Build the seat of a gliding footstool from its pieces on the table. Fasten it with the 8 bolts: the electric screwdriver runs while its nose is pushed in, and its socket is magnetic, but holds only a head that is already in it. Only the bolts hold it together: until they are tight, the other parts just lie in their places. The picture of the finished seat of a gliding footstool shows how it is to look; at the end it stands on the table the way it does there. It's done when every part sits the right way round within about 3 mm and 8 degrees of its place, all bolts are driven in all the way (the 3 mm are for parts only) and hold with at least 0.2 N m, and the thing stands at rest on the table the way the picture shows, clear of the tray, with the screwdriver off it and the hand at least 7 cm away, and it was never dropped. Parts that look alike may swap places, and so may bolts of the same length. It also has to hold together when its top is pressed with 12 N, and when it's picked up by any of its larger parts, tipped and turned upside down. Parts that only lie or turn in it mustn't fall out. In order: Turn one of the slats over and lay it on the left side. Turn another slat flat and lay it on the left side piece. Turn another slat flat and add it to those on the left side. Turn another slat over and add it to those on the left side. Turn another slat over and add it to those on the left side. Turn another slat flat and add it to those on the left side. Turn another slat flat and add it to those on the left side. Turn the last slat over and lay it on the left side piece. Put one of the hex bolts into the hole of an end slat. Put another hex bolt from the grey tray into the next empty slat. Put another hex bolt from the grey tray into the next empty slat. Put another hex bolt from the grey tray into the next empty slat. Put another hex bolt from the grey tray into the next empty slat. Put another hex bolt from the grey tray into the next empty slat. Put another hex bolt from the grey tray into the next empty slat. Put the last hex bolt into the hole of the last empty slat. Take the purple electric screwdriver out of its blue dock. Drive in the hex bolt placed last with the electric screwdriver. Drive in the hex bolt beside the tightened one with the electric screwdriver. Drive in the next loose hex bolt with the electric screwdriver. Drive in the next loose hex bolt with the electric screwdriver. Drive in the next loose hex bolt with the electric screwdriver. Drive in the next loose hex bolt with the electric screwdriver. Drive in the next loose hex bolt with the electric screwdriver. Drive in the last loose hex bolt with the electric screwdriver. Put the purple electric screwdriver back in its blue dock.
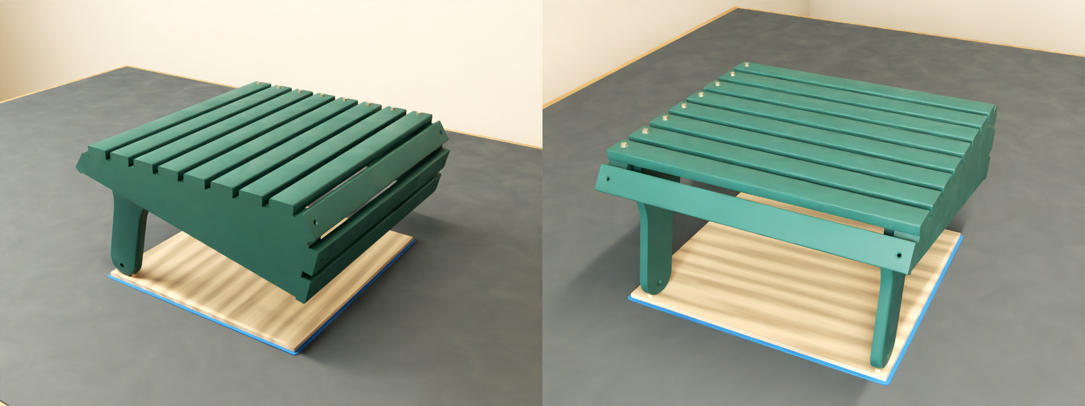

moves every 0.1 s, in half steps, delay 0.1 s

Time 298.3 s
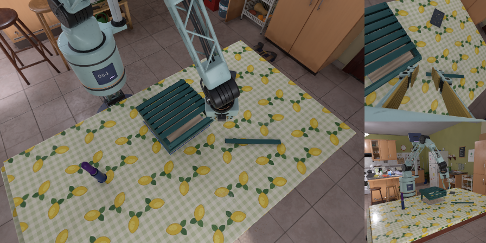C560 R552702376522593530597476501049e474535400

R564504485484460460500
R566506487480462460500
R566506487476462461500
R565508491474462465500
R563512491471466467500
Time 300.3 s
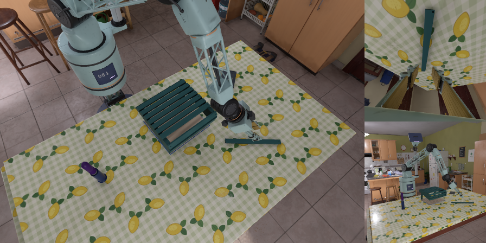C560 R601734369564577500503498600049e500567401

R506536499
R502518500
hold
hold
hold
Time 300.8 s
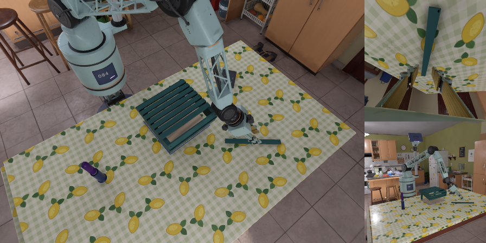C560 R602741369564577498503500600049e502571401

hold
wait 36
R500508498
R502522498
R504536498
R506544501
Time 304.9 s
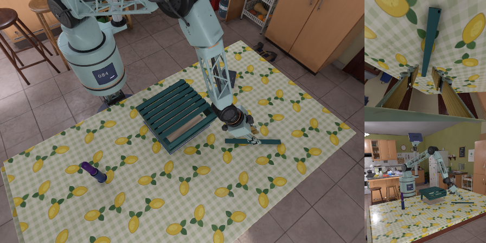C560 R602744368564577498503500600049e503575400

R502542502
R500530500
R500518500
R500508500
R500502500
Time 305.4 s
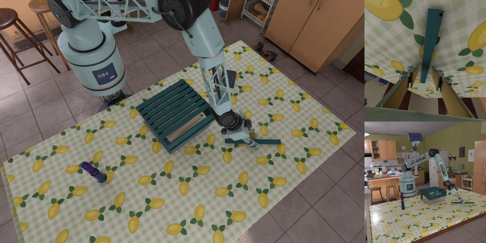C560 R603753369564577498503500600049e505581399

hold
R500502500500500500460
R500500500500500500460
R500500500500500500460
hold
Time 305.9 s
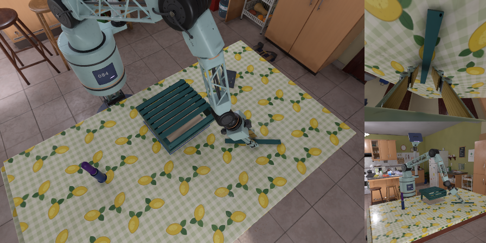C560 R603753369564577497503501600033e505581399

R500500500500500500467
hold
hold
hold
hold
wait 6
